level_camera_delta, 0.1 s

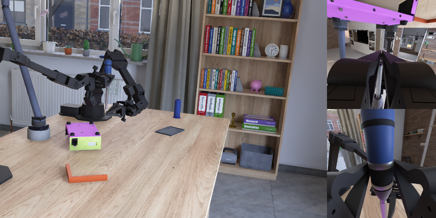R -223 232 1635, 61 -9 79, 79 0 -61, 34. L -224 398 1627, -74 9 -67, 67 0 -74, 2. Camera 1298, 2 22 98, 100 -7 0

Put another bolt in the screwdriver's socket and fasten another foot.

R500502500500500500496 L500500500500500500498
